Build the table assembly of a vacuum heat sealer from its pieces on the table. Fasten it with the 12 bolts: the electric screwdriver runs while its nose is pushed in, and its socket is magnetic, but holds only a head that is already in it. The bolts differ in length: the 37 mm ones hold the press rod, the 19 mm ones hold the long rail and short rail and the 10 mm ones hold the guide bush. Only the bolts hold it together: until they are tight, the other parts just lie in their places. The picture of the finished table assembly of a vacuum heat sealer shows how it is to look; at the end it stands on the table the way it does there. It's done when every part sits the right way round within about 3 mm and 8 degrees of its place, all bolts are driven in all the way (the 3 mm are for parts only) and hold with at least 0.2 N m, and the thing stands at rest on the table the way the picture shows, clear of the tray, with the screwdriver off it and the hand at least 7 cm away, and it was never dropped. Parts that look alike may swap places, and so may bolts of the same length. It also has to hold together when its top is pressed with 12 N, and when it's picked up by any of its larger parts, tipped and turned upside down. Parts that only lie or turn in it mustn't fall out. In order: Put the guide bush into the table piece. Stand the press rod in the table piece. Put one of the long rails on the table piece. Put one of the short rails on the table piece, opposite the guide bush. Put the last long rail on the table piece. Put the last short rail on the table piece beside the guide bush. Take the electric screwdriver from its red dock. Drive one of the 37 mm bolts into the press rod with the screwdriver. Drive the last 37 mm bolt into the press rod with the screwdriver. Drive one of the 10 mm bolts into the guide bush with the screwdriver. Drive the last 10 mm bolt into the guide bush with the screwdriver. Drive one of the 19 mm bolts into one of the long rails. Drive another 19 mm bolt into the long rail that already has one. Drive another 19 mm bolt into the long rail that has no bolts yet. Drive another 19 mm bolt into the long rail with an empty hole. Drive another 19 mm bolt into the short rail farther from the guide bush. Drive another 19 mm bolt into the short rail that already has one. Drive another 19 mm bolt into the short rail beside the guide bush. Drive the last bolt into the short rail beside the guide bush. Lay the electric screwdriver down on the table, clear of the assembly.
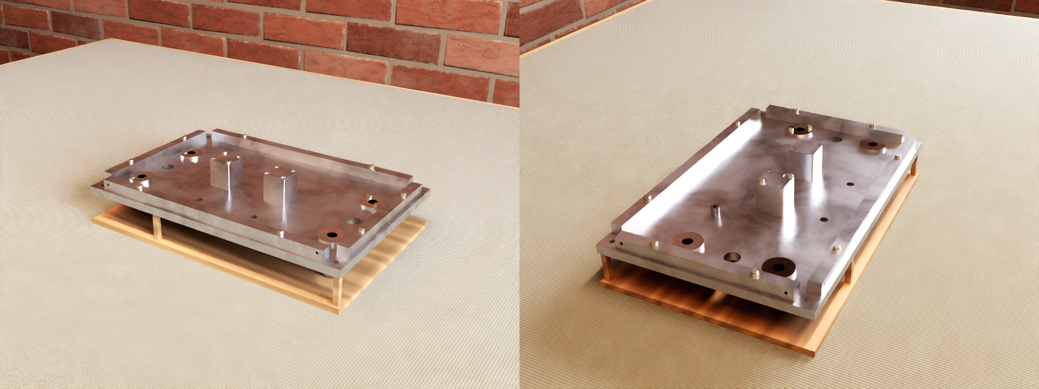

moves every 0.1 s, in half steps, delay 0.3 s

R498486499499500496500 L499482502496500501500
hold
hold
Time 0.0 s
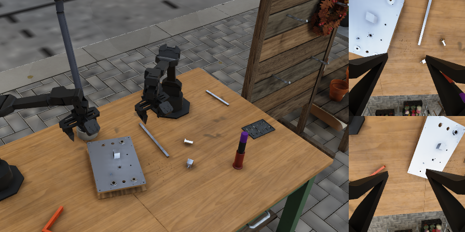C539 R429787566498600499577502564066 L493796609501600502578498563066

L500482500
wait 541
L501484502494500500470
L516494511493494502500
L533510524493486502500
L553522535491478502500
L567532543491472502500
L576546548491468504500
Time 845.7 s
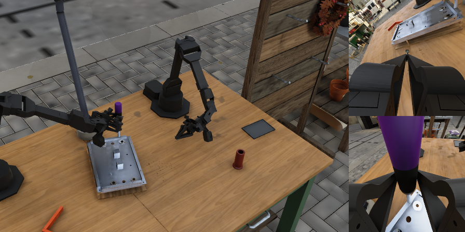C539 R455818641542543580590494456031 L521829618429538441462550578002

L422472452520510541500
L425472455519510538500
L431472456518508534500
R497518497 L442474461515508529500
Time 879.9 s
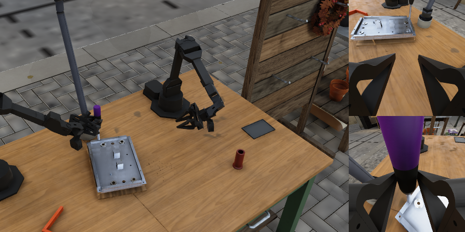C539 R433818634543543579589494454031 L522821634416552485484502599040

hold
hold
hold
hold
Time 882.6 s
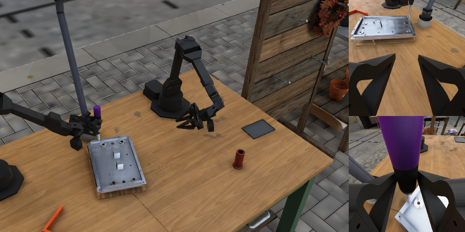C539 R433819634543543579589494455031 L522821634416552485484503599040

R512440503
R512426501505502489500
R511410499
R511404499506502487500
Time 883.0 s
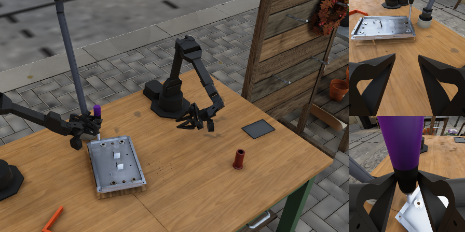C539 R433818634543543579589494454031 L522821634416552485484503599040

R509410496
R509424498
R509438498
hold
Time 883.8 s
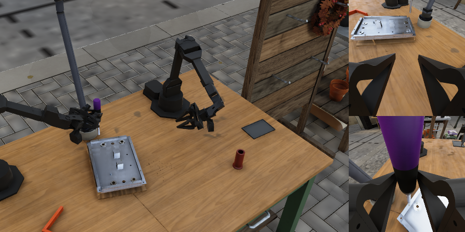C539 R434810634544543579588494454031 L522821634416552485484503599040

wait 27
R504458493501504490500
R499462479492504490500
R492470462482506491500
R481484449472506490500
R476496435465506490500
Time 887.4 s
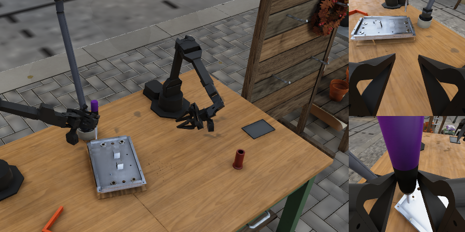C539 R431810628547553571587486453031 L522821634416552485484503599040

R474510412450504493500
R475512410450504495500
R475510410451504499500
R474512412452502501500
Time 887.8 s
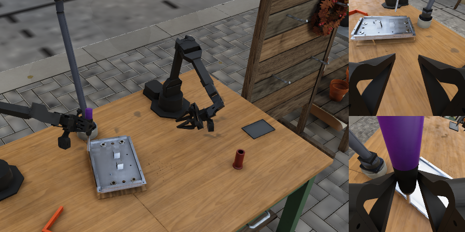C539 R427815616548569554586474456031 L522821634416552485484503599040

R472512413451502503500
R471516415453502506500
R474518420452502508500
R474522422453502512500
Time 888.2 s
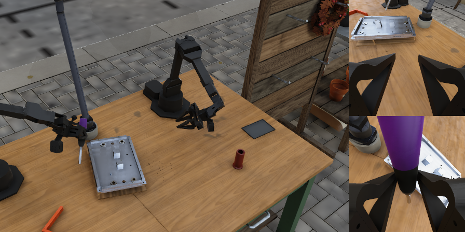C539 R422821601547583531586464465031 L522821634416552485484503599040

R474524422455504515500
R472528422455504519500
R470532419456506523500
R471534417458506526500
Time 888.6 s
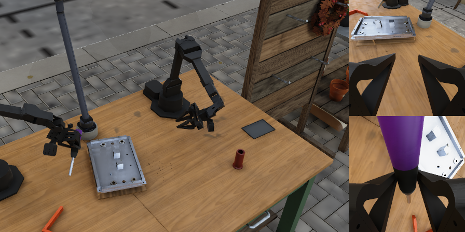C539 R417826590541590510588463472031 L522821634416552485484503599040

R471536415459508528500
R472536412463510529500
R475534410467512530500
R478536415471512531500
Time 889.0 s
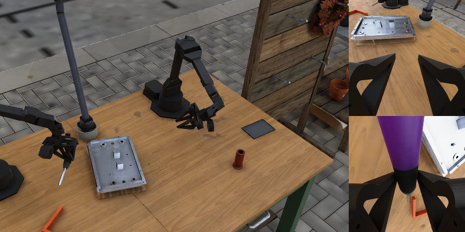C539 R412833576527595485593470478031 L522821634416552485484503599040

R484540423473512530500
R486546436478512529500
R487552449483510524500
R490552460489506518500
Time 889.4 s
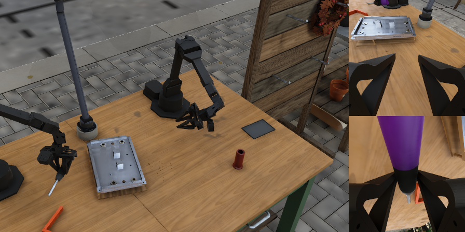C539 R407840563509594467596483477031 L522821634416552485484503599040

R493548471492504512500
R493540481
R497528489
R500514494
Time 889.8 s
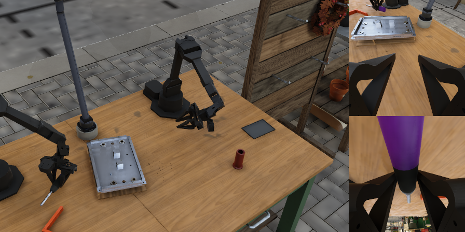C539 R404848556494591459596494474031 L522821634416552485484503599040

hold
hold
hold
hold
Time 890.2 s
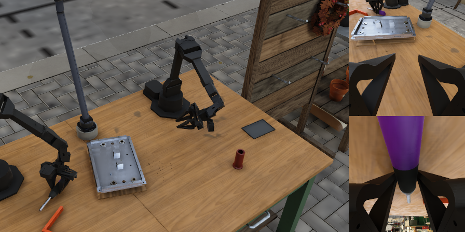C539 R403853554491590457596497474031 L522821634416552485484503599040

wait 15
R503496497
R509498496
R516500496499500496500
R512504495
R505504495501502498500
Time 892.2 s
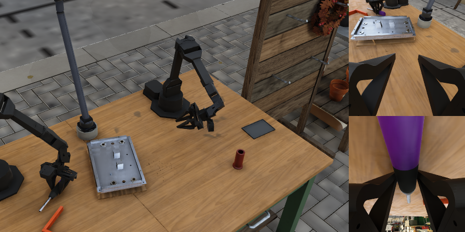C539 R403854554491590457596497474031 L522821634416552485484503599040

R502504494501502498500
hold
hold
hold
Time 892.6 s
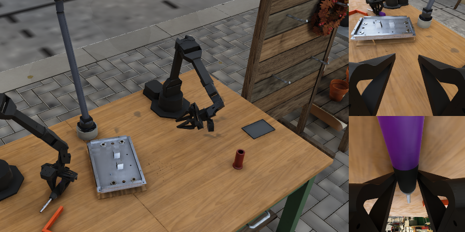C539 R403855554491590457596498474031 L522821634416552485484503599040

hold
hold
R501498496498500499521
hold
hold
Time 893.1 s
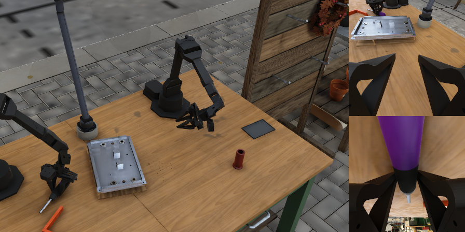C539 R403856554491590458596498474031 L522821634416552485484503599040

R501496498501502498500
hold
R503480497
R507456496501502496500
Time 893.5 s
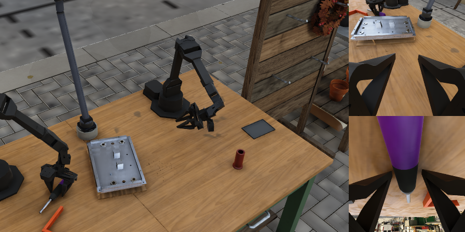C539 R403856553491590457596498474052 L522821634416552485484503599040

R512428495500502494500
R519406499
R516402500499502489500
R513408499
R510420501500502492500
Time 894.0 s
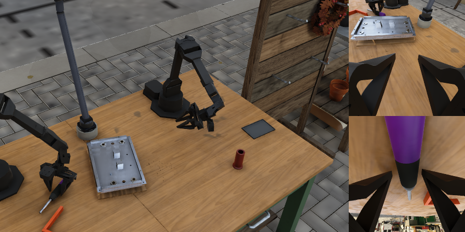C539 R402853553489590458596499473052 L522821634416552485484503599040

R510430501500502494500
R510444501
R510456501
R512468503
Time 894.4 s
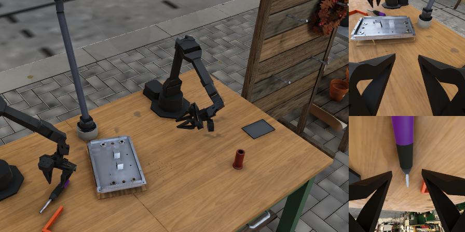C539 R403841553490590457596497472052 L522821634416552485484503599040

R512474503
hold
hold
hold
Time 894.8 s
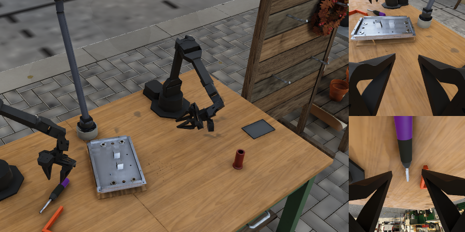C539 R403836553490590457596497471052 L522821634416552485484503599040

hold
hold
hold
hold
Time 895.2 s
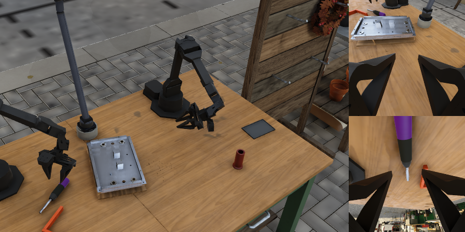C539 R403835553489590457596497471052 L522821634416552485484503599040

hold
hold
hold
hold
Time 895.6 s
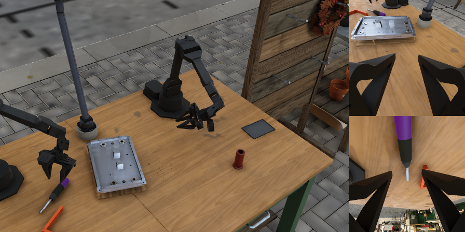C539 R403835553489590457596497471052 L522821634416552485484503599040

hold
hold
hold
hold
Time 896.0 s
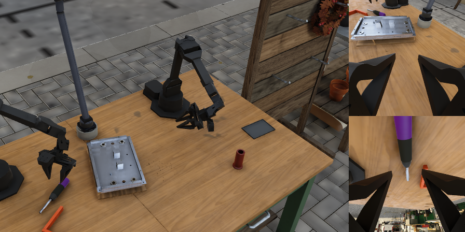C539 R403835553490590457596497471052 L522821634416552485484503599040

done
